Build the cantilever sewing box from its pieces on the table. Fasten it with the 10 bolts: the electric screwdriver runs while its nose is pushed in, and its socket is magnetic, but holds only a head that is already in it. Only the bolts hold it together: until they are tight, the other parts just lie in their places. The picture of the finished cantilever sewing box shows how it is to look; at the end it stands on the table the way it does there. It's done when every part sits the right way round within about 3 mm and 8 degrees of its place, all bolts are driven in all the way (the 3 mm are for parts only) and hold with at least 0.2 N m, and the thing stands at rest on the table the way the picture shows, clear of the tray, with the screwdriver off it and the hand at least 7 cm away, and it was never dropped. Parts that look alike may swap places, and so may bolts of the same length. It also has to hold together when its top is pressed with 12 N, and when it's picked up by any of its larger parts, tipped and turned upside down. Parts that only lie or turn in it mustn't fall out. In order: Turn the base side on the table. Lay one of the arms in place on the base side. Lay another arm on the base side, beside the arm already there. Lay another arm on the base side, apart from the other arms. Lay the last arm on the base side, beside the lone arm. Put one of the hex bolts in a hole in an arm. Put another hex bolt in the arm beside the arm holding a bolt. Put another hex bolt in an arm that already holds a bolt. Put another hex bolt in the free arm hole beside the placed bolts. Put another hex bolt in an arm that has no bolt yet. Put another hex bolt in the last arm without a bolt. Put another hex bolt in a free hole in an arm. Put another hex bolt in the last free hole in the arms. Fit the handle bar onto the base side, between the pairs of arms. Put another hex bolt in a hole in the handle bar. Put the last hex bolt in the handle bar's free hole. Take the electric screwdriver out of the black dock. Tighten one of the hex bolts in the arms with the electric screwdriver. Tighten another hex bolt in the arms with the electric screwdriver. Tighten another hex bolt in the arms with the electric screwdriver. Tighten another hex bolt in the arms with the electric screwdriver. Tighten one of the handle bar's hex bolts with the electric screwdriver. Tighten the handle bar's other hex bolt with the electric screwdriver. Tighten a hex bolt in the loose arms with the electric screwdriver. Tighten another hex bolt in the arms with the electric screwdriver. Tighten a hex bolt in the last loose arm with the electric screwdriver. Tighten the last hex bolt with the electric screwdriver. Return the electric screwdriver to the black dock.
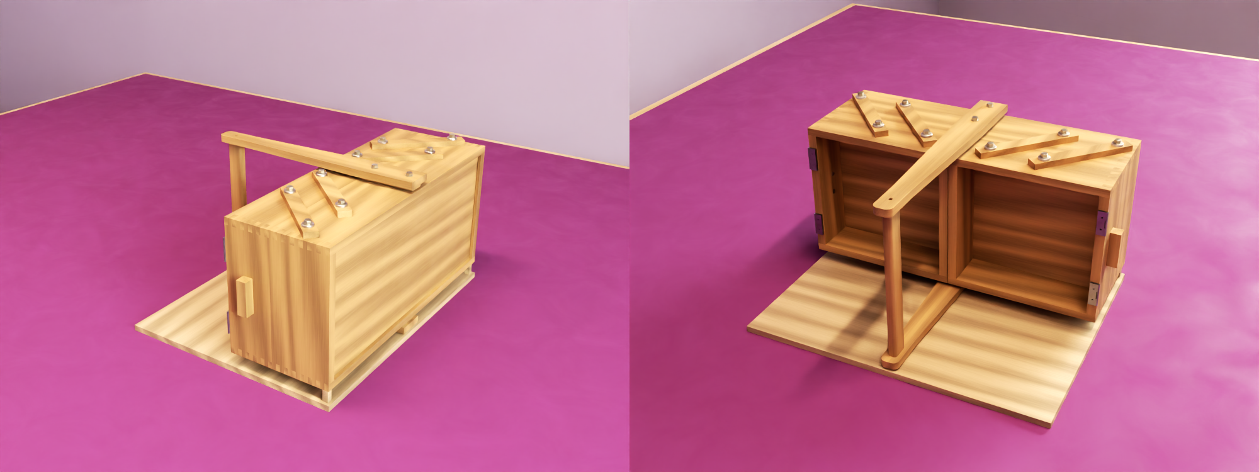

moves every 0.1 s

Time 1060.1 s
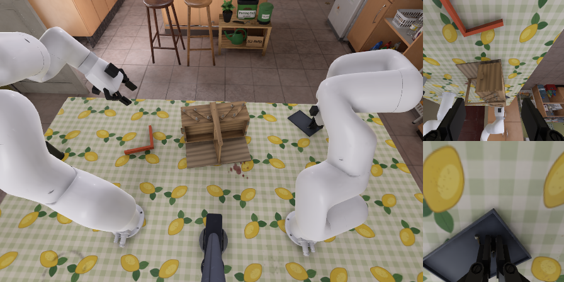C557 R627694401500600500497500400007e576573330 L419636395557582498504500600075e413557298

hold
hold
hold
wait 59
R499500500
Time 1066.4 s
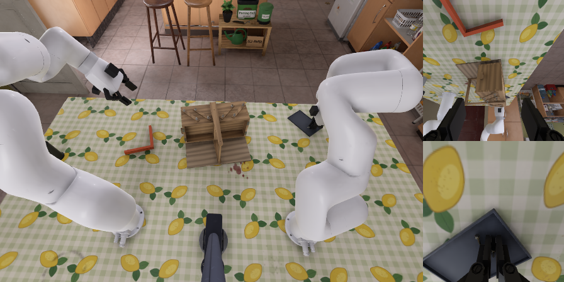C557 R627694401500600500497500400006e576573330 L419636395557582498504500600075e413557298

R499497499
R497486501501498501500
R496473504502494502500
R493461508505489504500
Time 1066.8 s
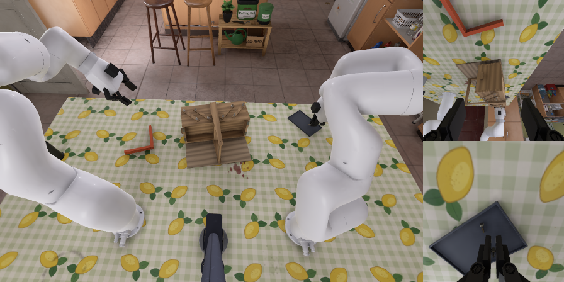C557 R625686402498600503503503400006e577571327 L419636395557582498504500600075e413557298

R489456509507483507500
R488450511509479508500
R486451512510477508500
R482449515513476508500
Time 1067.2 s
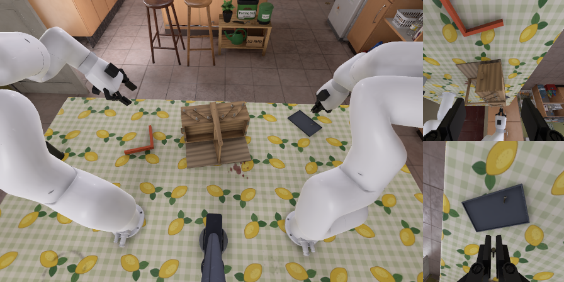C557 R620666407485598514531518407006e582563315 L419636395557582498504500600075e413557298

R479451514513477507500
R473455512514477506500
R467459510515477505500
R461468507516477505500
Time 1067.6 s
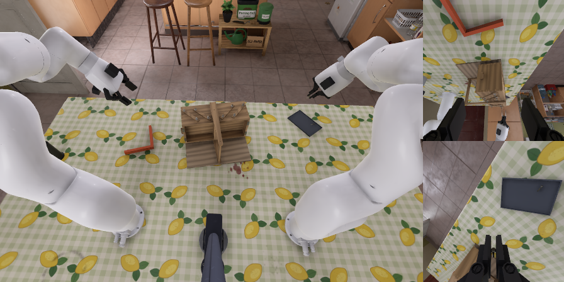C557 R610650411473593525555536424006e586559304 L419636395557582498504500600075e413557298

R455474506517478504500
R449484503518478503500
R447490500519479502500
R448496498519481502500
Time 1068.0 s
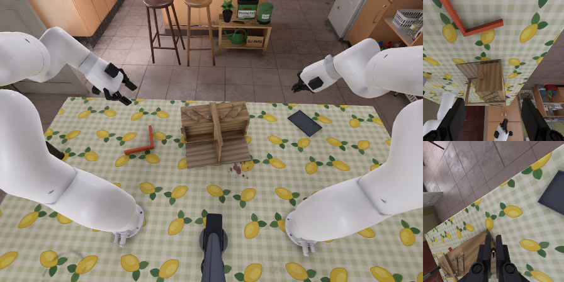C557 R590642413459584537572554457006e587557294 L419636395557582498504500600075e413557298

R448497497520481501500
R448500497521482500500
R447500497522482500500
R448500496522483499500
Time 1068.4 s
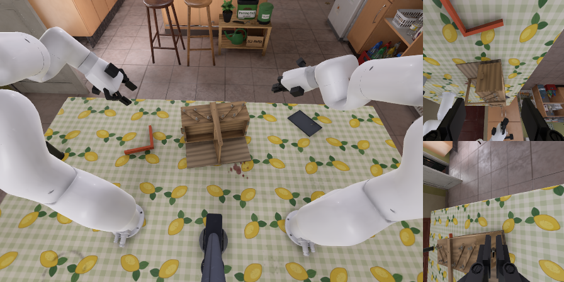C557 R568641412447570547578562495006e587557289 L419636395557582498504500600075e413557298

R447499495523484498500
R446500494523485498500
R448498495524486498500
R448499492525487497500
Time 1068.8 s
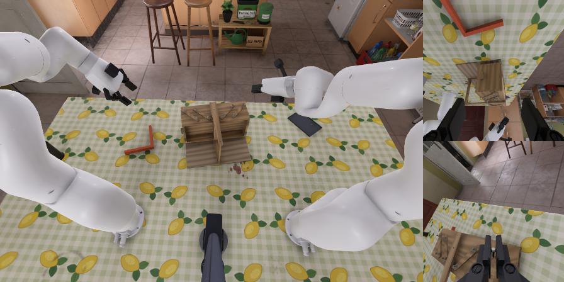C557 R546641410437555555577555533006e586556288 L419636395557582498504500600075e413557298

R446499488525488496500
R450499484525490496500
R451500480526490496500
R456502478526491496500
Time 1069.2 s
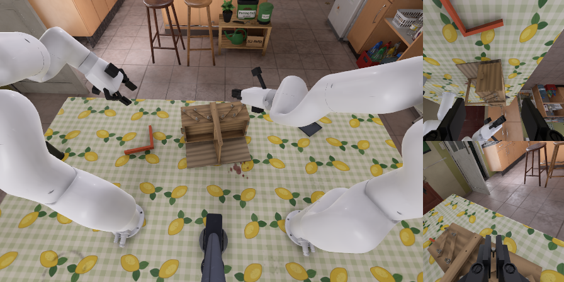C557 R524640403430537562572533561006e584556289 L419636395557582498504500600075e413557298

R455504478526492495500
R462508482523495496500
R467511485519496496500
R478512491513498498500
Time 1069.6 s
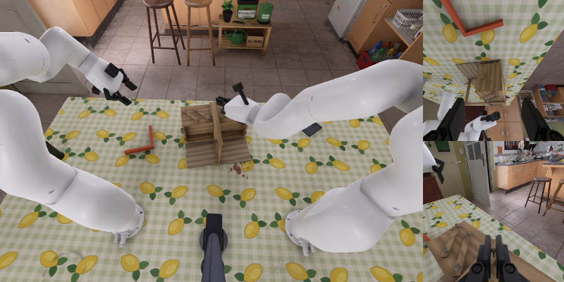C557 R506644395427520565567504574006e580557291 L419636395557582498504500600075e413557298

R484512495508498499500
R493509499
R496506499501499499500
hold
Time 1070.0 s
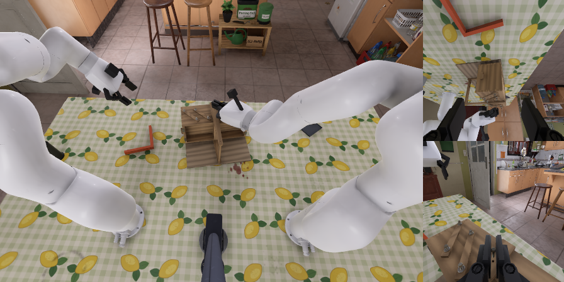C557 R503647394426517565566500575006e577557295 L419636395557582498504500600075e413557298

R500501500500500500500
hold
hold
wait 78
R500501500
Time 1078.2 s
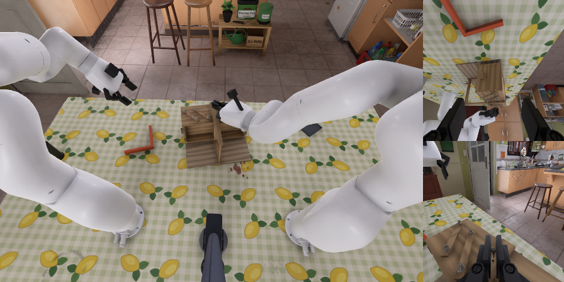C557 R503647394426517565566500575006e577557295 L419636395557582498504500600075e413557298

R500504499
R501505499
R501504499
R501502500
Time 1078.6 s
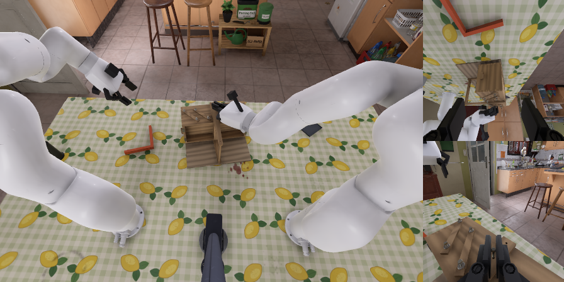C557 R503649394426517565566500575006e576558296 L419636395557582498504500600075e413557298

R500502500
R500502500
R500501500
R500501500
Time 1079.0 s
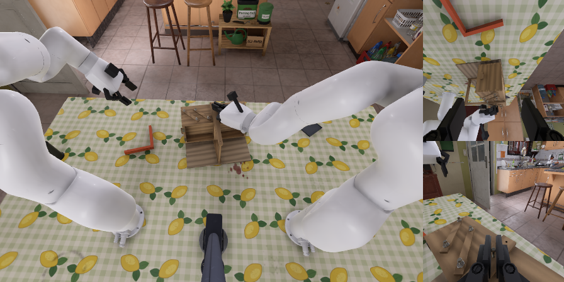C557 R503650394426517565566500575006e576558297 L419636395557582498504500600075e413557298

hold
R500502500
R500502500
R500503500
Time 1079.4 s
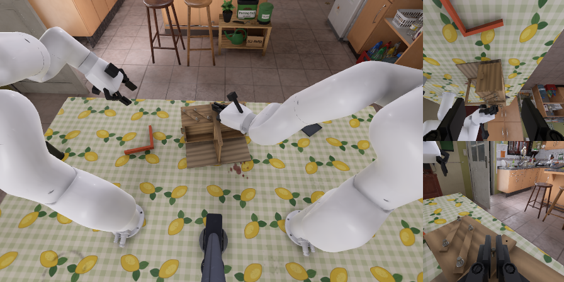C557 R503650394426517565566500575006e575558297 L419636395557582498504500600075e413557298

hold
hold
hold
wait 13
R500499500501500499500
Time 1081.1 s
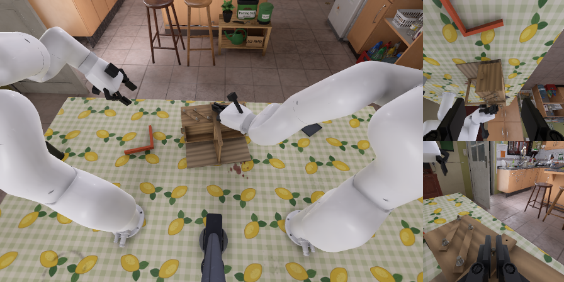C557 R503651394426517565566500575006e575558297 L419636395557582498504500600075e413557298

hold
R500500500501499499500
R501500500501499499500
hold
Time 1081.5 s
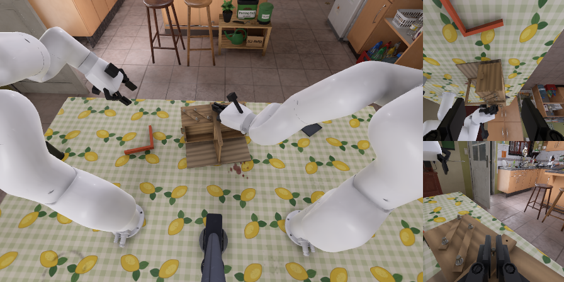C557 R504651394426517565565497576006e575558297 L419636395557582498504500600075e413557298

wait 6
R500500500500500500515
R500500500500500500506
hold
hold
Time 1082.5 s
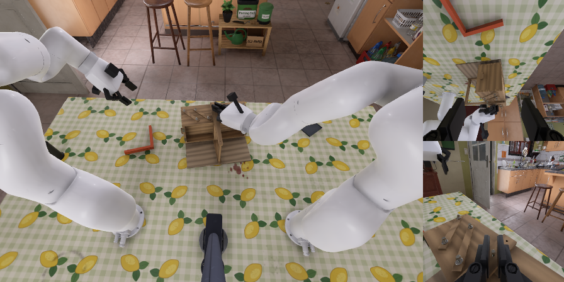C557 R504651394426517565565497576013e575558297 L419636395557582498504500600075e413557298

hold
hold
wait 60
R501498499
R502495498
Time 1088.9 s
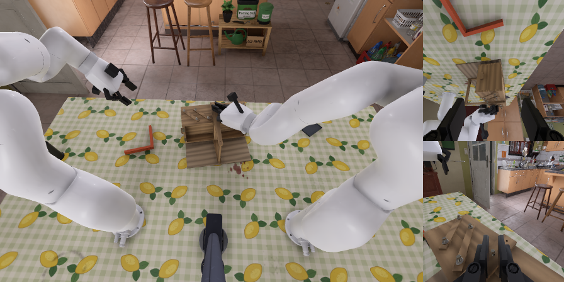C557 R504650394426517565565497576012e576558297 L419636395557582498504500600075e413557298

R507488498497501500500
R513481497493501501503
R525478499487502503500e526496475
R537481500480504503500
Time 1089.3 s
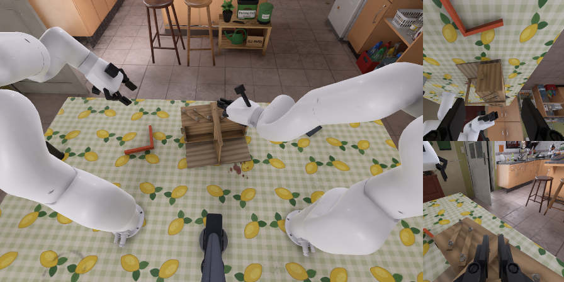C557 R509644392426522564566506575012e582556289 L419636395557582498504500600075e413557298

R546488503475507503500
R550494505473508504495
R552500508472510504500
R551500510472511503500
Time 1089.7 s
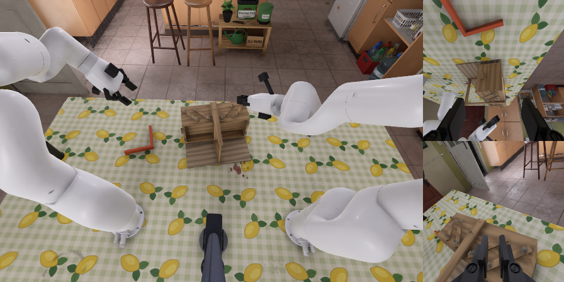C557 R532641395432544559574539555012e592557281 L419636395557582498504500600075e413557298

R550501509473512503506
R550503507474513503500
R549507506475514502500
R549507507476516501500
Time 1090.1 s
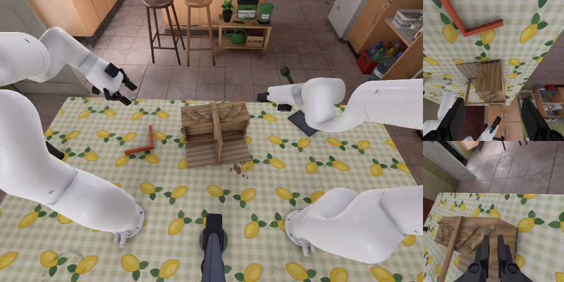C557 R553642398441562551580556522011e596557277 L419636395557582498504500600075e413557298

R551512507475518501500
R549514507476518501500
R550519506476519500500
R547520504478519499500
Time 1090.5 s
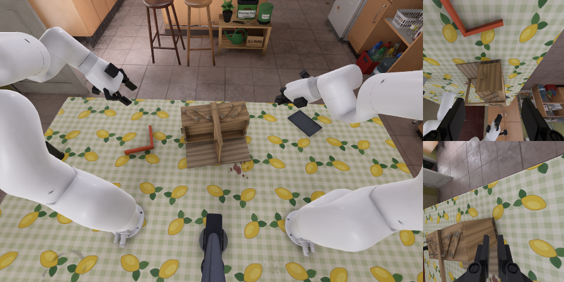C557 R571647400452576543580558486011e591557281 L419636395557582498504500600075e413557298

R546523504479520498500
R545523505480521497500
R544523505480522496500
R545522504481523496500
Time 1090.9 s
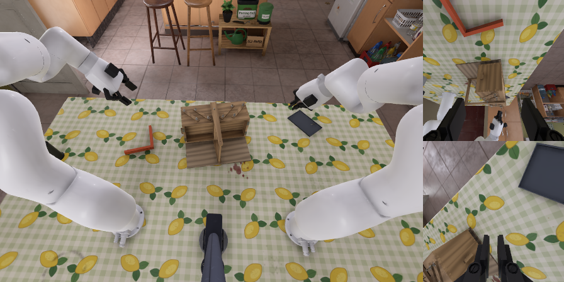C557 R593658402468590529570543443011e587557292 L419636395557582498504500600075e413557298

R545521505482524495500
R546521505484524494500
R547521507485524493500
R548522508486524493500e491514541
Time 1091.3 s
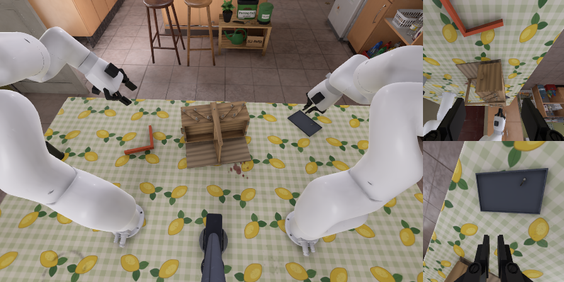C557 R612667405483597516547522414011e585560306 L419636395557582498504500600075e413557298

R545526509486524492500
R539529508488523491500
R533529506490520491500
R523526503493515493500
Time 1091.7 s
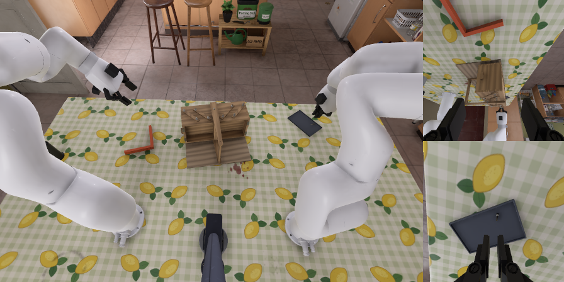C557 R628679407497600502519503402011e581568324 L419636395557582498504500600075e413557298

R513519502497509496500
R506511500499504498500
R503503500
hold
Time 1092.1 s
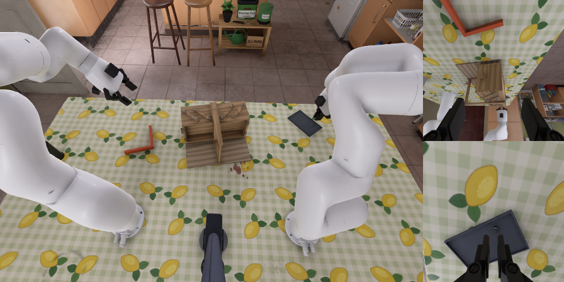C557 R630683407500600500513500401011e581572328 L419636395557582498504500600075e413557298

hold
hold
hold
hold
hold
R500500500
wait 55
R499501500
R499502499
R498506498
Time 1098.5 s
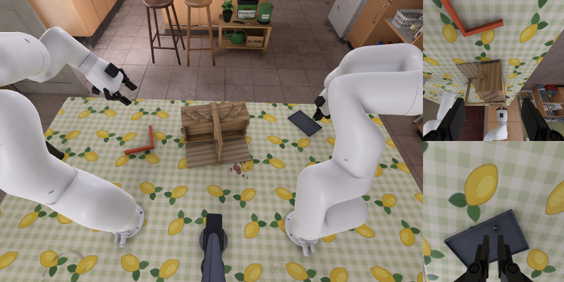C557 R630683407500600500514500401011e580571328 L419636395557582498504500600075e413557298

R496511498
R495515498
R496515498
R498513499
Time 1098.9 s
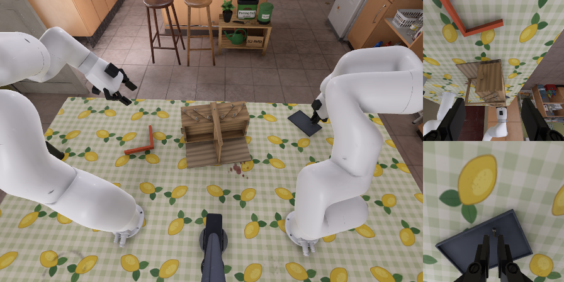C557 R628688407500600500514500401011e580573330 L419636395557582498504500600075e413557298

R498510500
R498508500
R500506499
R500505499
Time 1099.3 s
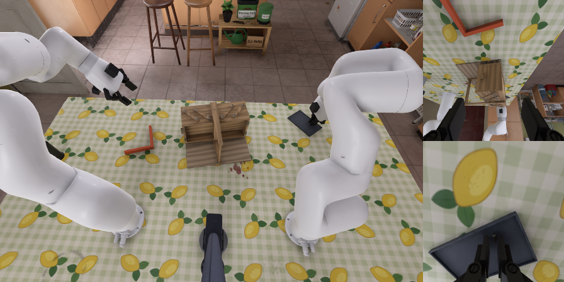C557 R628692406500600500514500401011e580574332 L419636395557582498504500600075e413557298

R500504500
R500503500
R500502500
R500501500
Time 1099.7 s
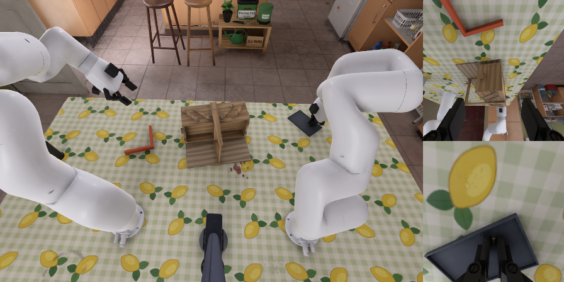C557 R628694406500600500514500401011e580575332 L419636395557582498504500600075e413557298

R499501500500500500489
hold
hold
hold
hold
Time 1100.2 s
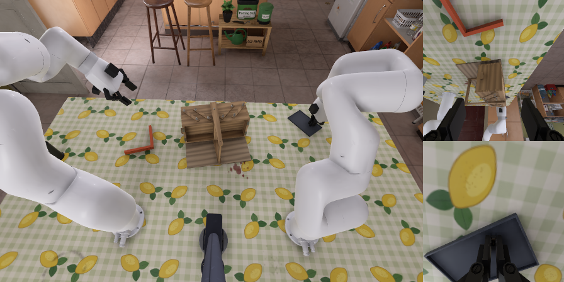C557 R628694406500600500513500401007e580575332 L419636395557582498504500600075e413557298

hold
hold
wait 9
R500500500
R499497499
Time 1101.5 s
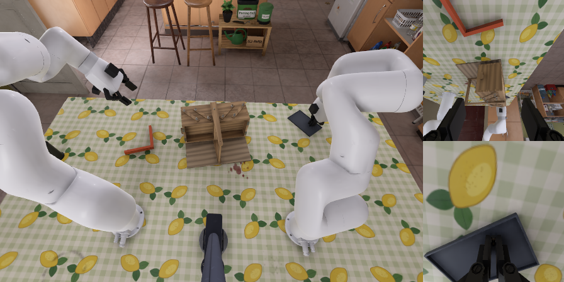C557 R627694406500600500514500401006e580575332 L419636395557582498504500600075e413557298

R496494498
R494493497
R492497496
R492501496
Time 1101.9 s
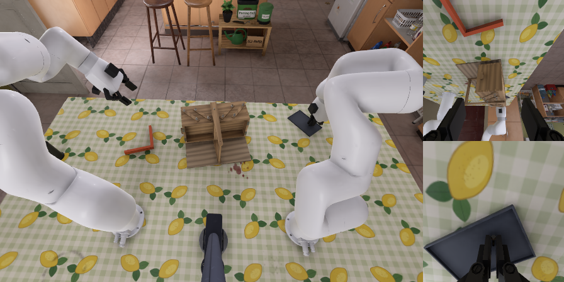C557 R625692405500600500514500401006e579573330 L419636395557582498504500600075e413557298

R493503498
R495504499
R497504499
R499502500
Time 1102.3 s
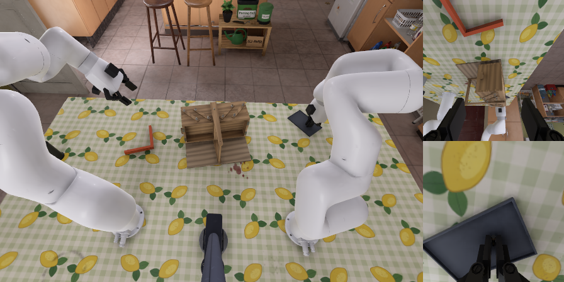C557 R623693404500600500514500401006e578573330 L419636395557582498504500600075e413557298

R501502499
R501501500
R500501500500500500514
R500501501500500500505
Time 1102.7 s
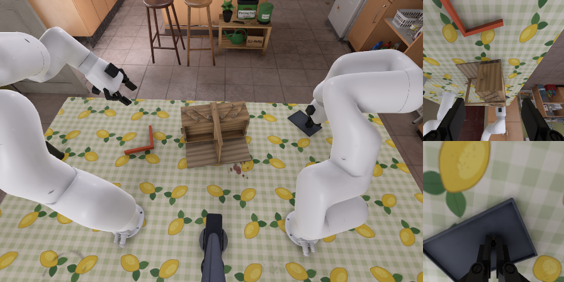C557 R623694404500600500513500401006e578573330 L419636395557582498504500600075e413557298

hold
hold
hold
hold
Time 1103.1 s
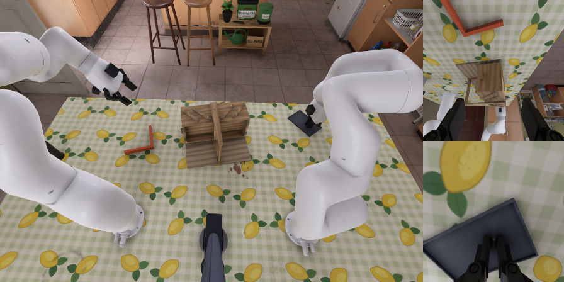C557 R623694404500600500513500401011e578573330 L419636395557582498504500600075e413557298

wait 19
R501500500
R503500500
R506499500500501500500
R508499500
R508499501
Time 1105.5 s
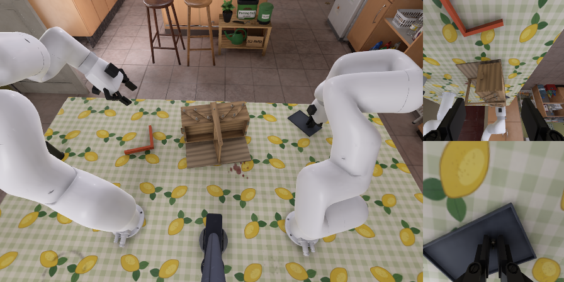C557 R625693404500600500513500401011e579573330 L419636395557582498504500600075e413557298

R507500501
R506501501
R506502500
R504502501
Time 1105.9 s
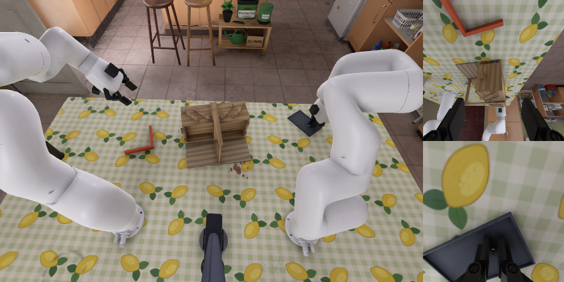C557 R627694405500600500513500401011e580574331 L419636395557582498504500600075e413557298

hold
hold
R501502499500500500494
R501502499500500500494
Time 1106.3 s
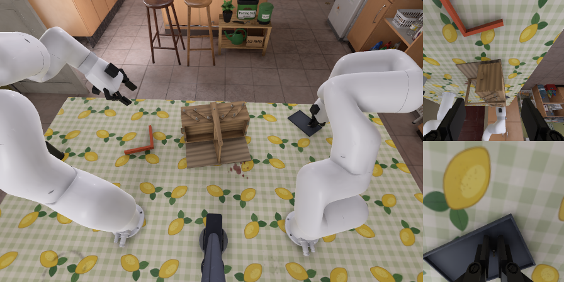C557 R628694405500600500513500401011e580574332 L419636395557582498504500600075e413557298

R501502499500500500494
R500502500500500500493
R500499500
hold
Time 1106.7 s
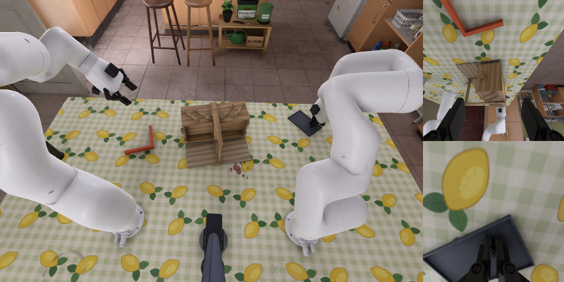C557 R628694405500600500512500401006e580574332 L419636395557582498504500600075e413557298

R500502500
hold
hold
hold
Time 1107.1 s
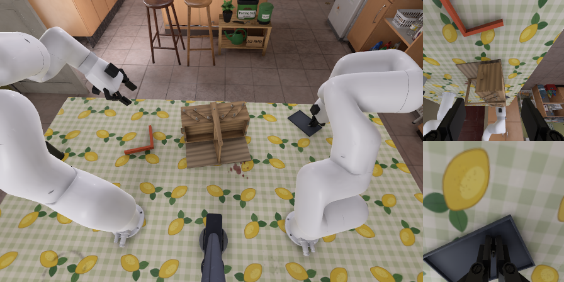C557 R628694405500600500512500401006e580574332 L419636395557582498504500600075e413557298

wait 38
R499501500
R499498500
R496492501500498500500
R492482501499494502500
R485473501498487505500
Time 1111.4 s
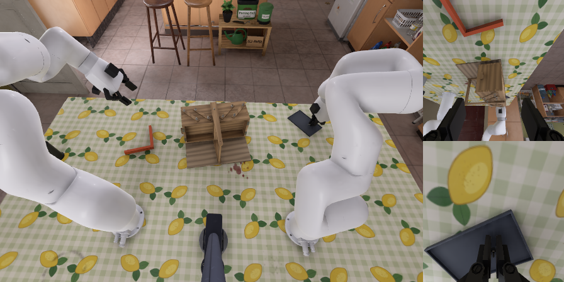C557 R627692405500600500514500401006e580573330 L419636395557582498504500600075e413557298

R475467500497478509500
R467467500497470512500
R460468501497465514500
R458470502498463516500
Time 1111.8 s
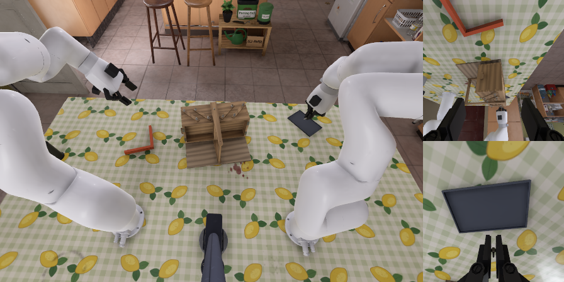C557 R614677405486599493552502415006e583568323 L419636395557582498504500600075e413557298

R456471501500463518500
R457472500502464519500
R454471499504464521500
R452473499505464522500
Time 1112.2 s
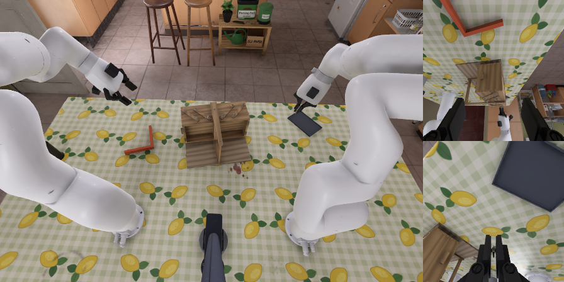C557 R599667405470594485583518447006e584567322 L419636395557582498504500600075e413557298

R453471500507465522500
R454472501509467522500
R453472502511468524500
R454474503512469525500
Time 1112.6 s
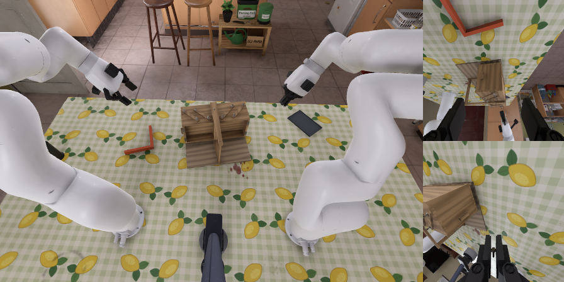C557 R579655405452584476588548495006e586568323 L419636395557582498504500600075e413557298

R454476503513470526500
R452478502515471526500
R451482500516473527500
R450487499518474528500e497507510
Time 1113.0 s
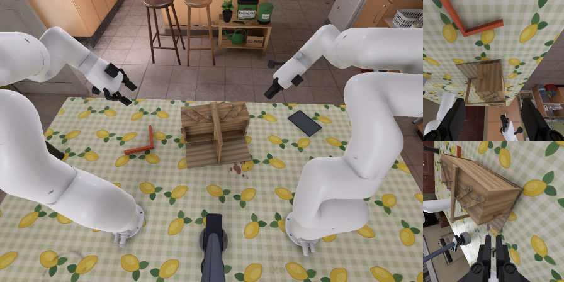C557 R558645406435568466554572544006e586570327 L419636395557582498504500600075e413557298

R450490500519476528500
R449491501520478528500
R450493501520480528500
R448495500522482529500
